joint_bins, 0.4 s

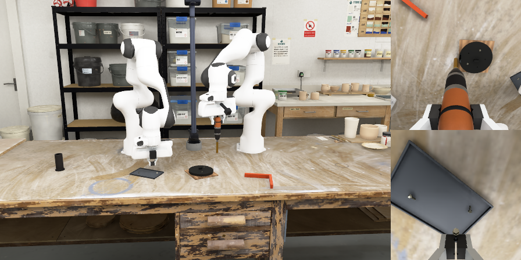R joints 37 13 -17 151 13 22 -2, 443 -235 64, -9 -1 -100, -17 98 0, 2. L joints 18 -11 18 140 4 51 57, 434 93 272, 0 0 -100, 41 -91 0, 32. Camera 2013 -113 618, -97 6 -24, 6 100 0

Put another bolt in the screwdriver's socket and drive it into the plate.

129 134 129 109 155 160 186 0 128 128 128 128 128 128 128 0
